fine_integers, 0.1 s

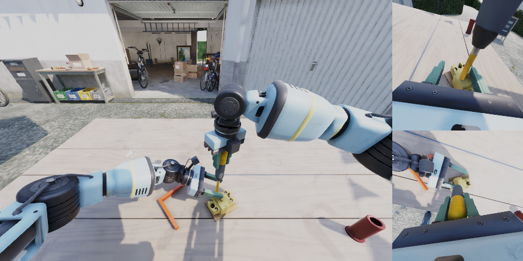R 504 -82 229, 0 0 -100, 48 -88 0, 31. L 516 -92 69, -13 -94 -32, -99 13 1, 60. Base. Camera 209 0 550, 83 0 -56, 0 -100 0
50420,-8163,22856,30425,7741,42,3080,51596,-9243,6930,13333,-15100,9421,5967,0,0,0

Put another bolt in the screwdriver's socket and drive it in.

50439,-8152,22869,30428,7748,42,46,51589,-9138,6251,13398,-15301,9445,5963,0,13,0
